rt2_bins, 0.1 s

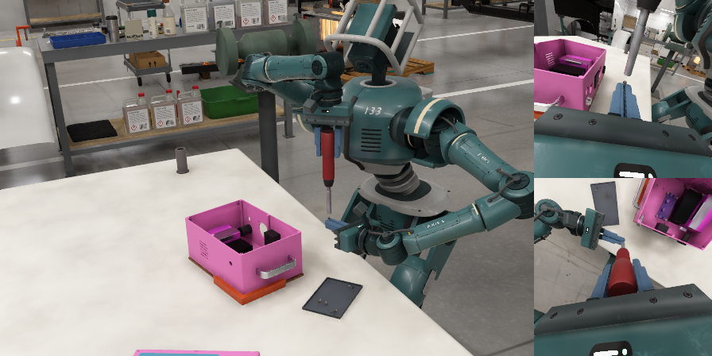R 349 118 326, 2 1 -100, 50 -87 0, 34. L 351 128 134, -8 -99 -9, -100 8 0, 2. Base. Camera 1348 1114 833, -58 -72 -38, -76 64 -5

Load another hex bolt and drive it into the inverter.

0 128 127 126 128 128 128 254 128 128 128 128 128 128 255 128 128 128
